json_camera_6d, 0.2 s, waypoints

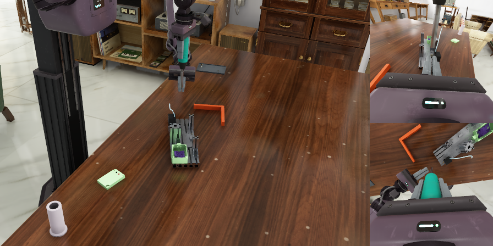R -7 -263 1475, -4 84 54, -43 47 -77, 36. L -14 -142 1591, -2 72 -70, -100 -7 -4, 2. Base. Camera 873, 4 -84 -54
{"right": {"position": [-0.007, -0.263, 1.475], "rotation": [0.901, 0.263, -0.345, -0.432, 0.473, -0.768], "gripper": 0.036}, "left": {"position": [-0.014, -0.142, 1.591], "rotation": [0.073, -0.695, -0.715, -0.997, -0.066, -0.038], "gripper": 0.002}, "base": [0.000, 0.000, 0.000]}

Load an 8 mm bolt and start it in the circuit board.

{"right": {"position": [-0.007, -0.264, 1.474], "rotation": [0.902, 0.262, -0.343, -0.430, 0.474, -0.769], "gripper": 0.026}, "left": {"position": [-0.017, -0.133, 1.574], "rotation": [0.037, -0.710, -0.704, -0.999, -0.042, -0.010], "gripper": 0.000}, "base": [0.000, 0.000, 0.000]}
